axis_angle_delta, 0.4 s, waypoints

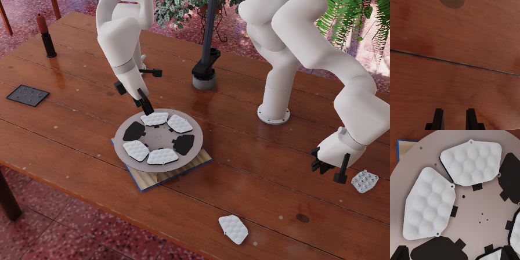R 384 -51 151, 0 36 -93, 54 78 30, 80. L 355 560 123, 0 -37 -93, 31 -89 35, 21. Camera 1195 552 1015, -64 -32 -70, -44 90 0

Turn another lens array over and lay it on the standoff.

right position: 0.0 -0.1 0.0
left position: -3.8 6.3 -1.4; rotation: 0.46 -0.25 -0.85 21.5; gripper: 7.4
